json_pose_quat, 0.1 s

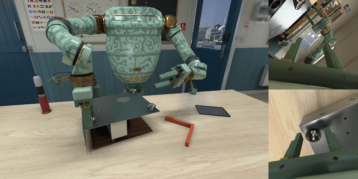R 592 -252 128, 0 1 -100, -100 -6 0, 52. L 501 27 211, 24 -97 -11, 61 6 79, 52. Base. Camera 974 -166 364, -92 16 -35, 18 98 -1
{"right": {"position": [0.592, -0.252, 0.128], "rotation": [0.002, -0.729, 0.685, 0.003], "gripper": 0.052}, "left": {"position": [0.501, 0.027, 0.211], "rotation": [0.654, 0.672, 0.320, -0.136], "gripper": 0.052}, "base": [0.000, 0.000, 0.000]}

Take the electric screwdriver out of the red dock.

{"right": {"position": [0.592, -0.251, 0.131]}, "left": {"position": [0.500, 0.027, 0.213]}}
